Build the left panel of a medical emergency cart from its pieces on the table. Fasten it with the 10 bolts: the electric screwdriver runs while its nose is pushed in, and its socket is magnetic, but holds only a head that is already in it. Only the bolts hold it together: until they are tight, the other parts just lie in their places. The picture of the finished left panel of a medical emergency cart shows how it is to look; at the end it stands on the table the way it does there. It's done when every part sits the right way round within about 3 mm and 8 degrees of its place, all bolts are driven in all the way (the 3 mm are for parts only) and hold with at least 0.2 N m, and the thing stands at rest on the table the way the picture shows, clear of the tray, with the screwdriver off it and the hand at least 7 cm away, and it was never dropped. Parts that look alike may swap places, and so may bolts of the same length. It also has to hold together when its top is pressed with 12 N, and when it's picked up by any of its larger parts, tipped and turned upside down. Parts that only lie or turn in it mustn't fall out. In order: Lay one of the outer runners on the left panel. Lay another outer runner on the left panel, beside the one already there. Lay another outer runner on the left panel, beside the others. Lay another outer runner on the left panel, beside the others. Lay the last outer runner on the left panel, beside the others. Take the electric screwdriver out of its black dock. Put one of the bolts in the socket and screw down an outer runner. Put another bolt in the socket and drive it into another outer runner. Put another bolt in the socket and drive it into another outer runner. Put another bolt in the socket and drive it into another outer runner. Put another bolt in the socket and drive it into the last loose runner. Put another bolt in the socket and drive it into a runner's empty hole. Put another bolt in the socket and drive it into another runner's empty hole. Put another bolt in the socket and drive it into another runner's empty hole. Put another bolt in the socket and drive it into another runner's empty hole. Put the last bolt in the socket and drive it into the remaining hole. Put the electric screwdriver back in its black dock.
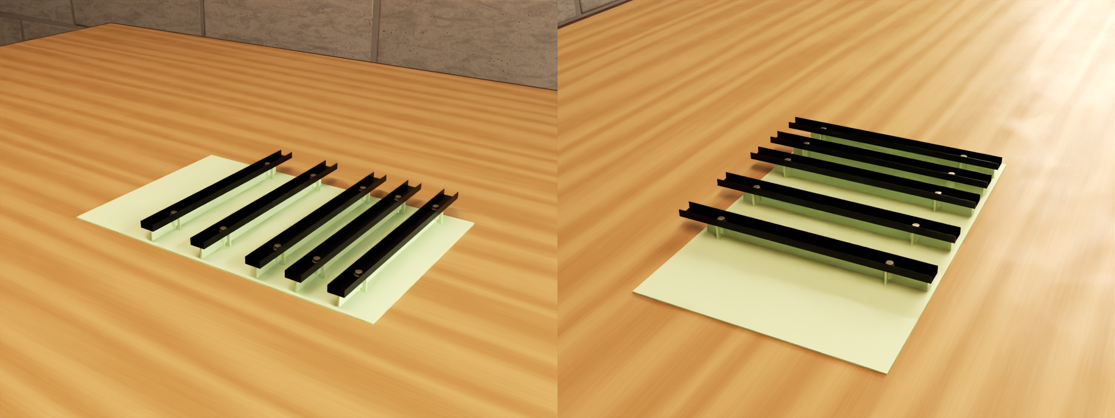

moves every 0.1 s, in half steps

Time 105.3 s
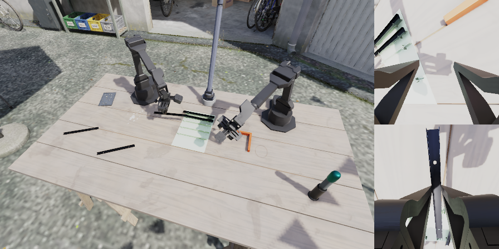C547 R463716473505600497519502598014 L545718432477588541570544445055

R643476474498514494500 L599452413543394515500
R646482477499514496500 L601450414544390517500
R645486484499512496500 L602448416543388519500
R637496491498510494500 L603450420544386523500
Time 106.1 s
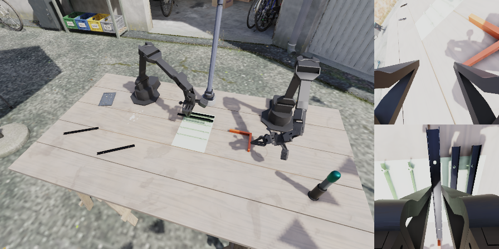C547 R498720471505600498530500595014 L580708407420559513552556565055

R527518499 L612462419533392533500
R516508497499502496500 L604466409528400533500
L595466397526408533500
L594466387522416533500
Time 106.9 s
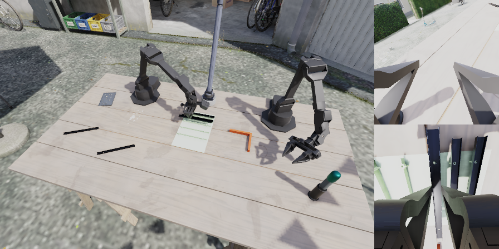C547 R500724471505600499531499595014 L612702376424537447456530585055

L625472404512432534500
L634472411510432535500
L638474420510434535500
L629476434507440532500
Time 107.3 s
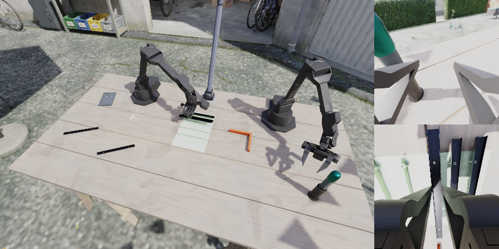C547 R500724471505600499531499595014 L632700363441530425425512565055

L618478449505450528500
L592480462501462521500
L569480472499472515500
L542482481
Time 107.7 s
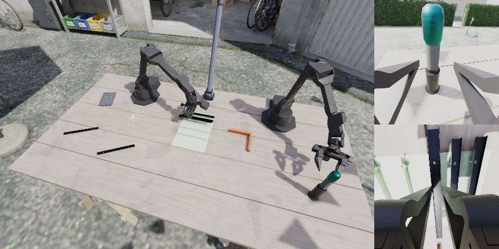C547 R500724471505600499531499595014 L645700358454527416412500548055

hold
hold
L509482490496496501500
hold
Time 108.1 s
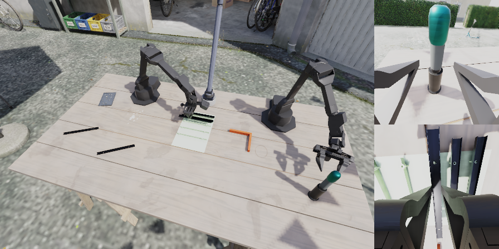C547 R500724471505600499531499595014 L646700358455527415411499546055

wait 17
L506482494
hold
hold
hold
R507488495497500497500
R504488494
R503492490
R505502490
R504512488
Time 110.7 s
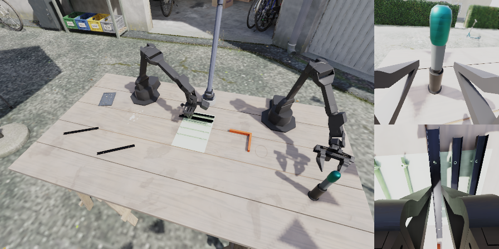C547 R500724471505600498531500595014 L647699358455527415411499546055

R504522486
R502522487
R500516489
R501508491
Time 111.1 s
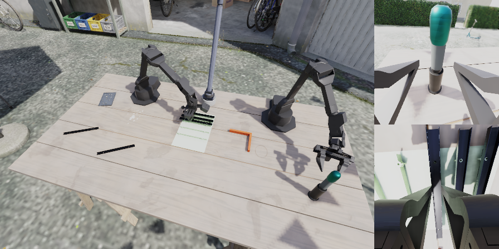C547 R500728470506600498531500595014 L647699358455527415411499546055

hold
hold
hold
hold
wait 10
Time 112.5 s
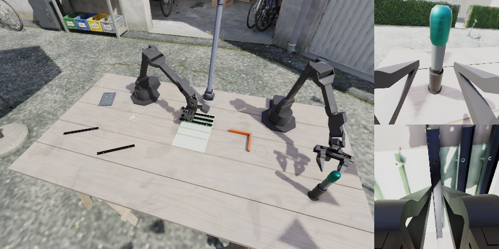C547 R500729470505600498531500595014 L647699358455527415411499546055

hold
hold
hold
hold
hold
hold
hold
hold
hold
R503490497
hold
R504492499
R504492501
hold
hold
R504492501
hold
hold
hold
hold
hold
hold
hold
hold
hold
hold
hold
hold
hold
hold
hold
hold
hold
hold
hold
hold
hold
R506486500497500497500
R506484500
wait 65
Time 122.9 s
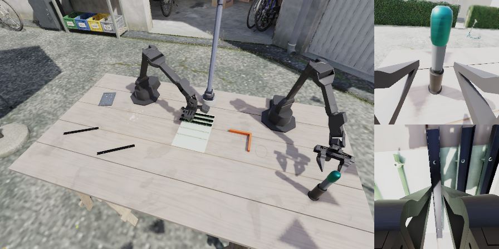C547 R500730470505600498531500595014 L647699358456527415411499546055

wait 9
R508482499496500495514
R508482499496500495510
hold
R506482500497500497500
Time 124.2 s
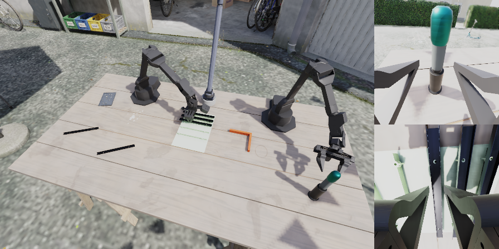C547 R500730470505600498531500595024 L647699358456527415411499546055

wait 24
R508478497
R509470490495500493500
R512462485493500492500
R514454485
R511446483
R507432478
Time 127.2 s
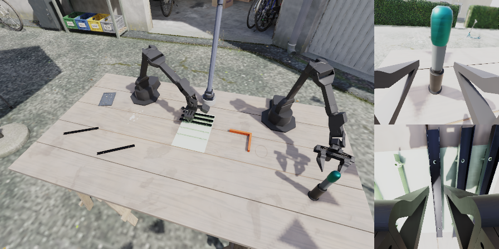C547 R500729470505600498531500595024 L647699358456527415411499546055

R500426470493498492500
R487432450494494494500
R471442430494492496503
R450452405494490496500
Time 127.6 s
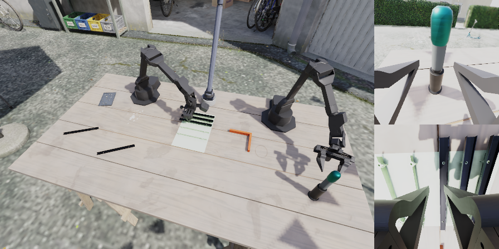C547 R498724466505600498528501596027 L647699358456527415411499546055

R432460388492488496500
R418472378492486496500
R407480378493486498500
R398486383493486498500
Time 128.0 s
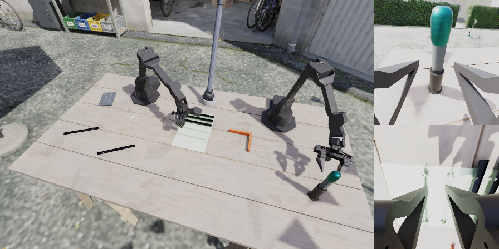C547 R485721449505600497519502598027 L647699358456527415411499546055

R391488388493484498500
R385488394493484498500
R380486400493486498500
R377484409494486500500
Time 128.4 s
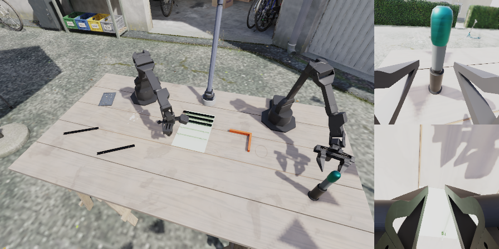C547 R466722434505600496509504600027 L647699358456527415411499546055

R374482417492486501500
R369480423492486501500
R367482428492484501500
R364484433494486500500
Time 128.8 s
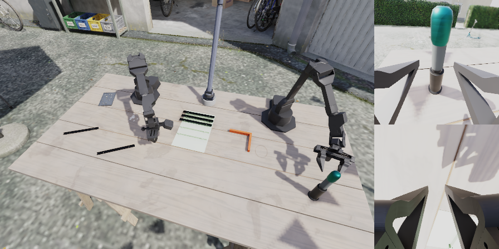C547 R445722423504600495500505600027 L647699358456527415411499546055

R360484439494486502500
R359484447494486502500
R355484455492486503500
R352484465492486503500
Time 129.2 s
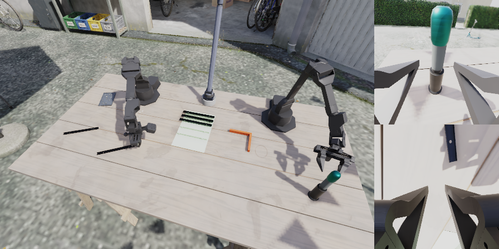C547 R423723416503600495490505599027 L647699358456527415411499546055

R350484470492486503500
R348482477492486503500
R352480482492486503500
R363480488494488502500
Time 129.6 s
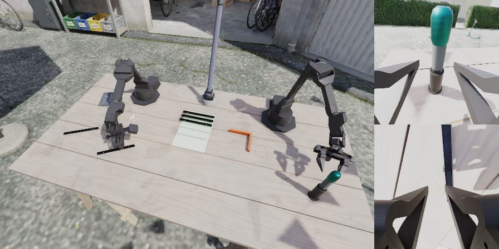C547 R399723414502600494481506598027 L647699358456527415411499546055

R379482493495490504500
R408482496494492502500
R437482494494494502500
R465480491494496502500
